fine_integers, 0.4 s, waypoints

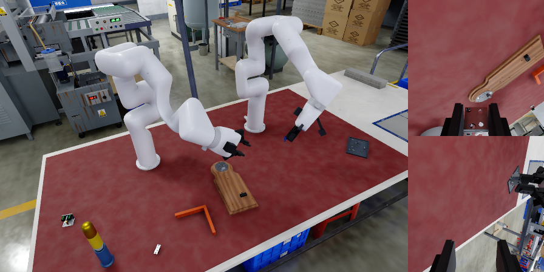R 437 -1 244, 0 79 -61, -7 61 79, 38. L 412 277 190, -5 -59 -81, 68 -61 41, 23. Camera 1057 -404 858, -74 30 -60, 41 91 -6
43655,-85,24350,-942,27917,13712,3822,41206,27666,18956,23811,9089,-3599,2259

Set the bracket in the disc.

43650,-97,24351,-942,27915,13720,3821,43826,16441,21189,20008,12923,-5888,1161
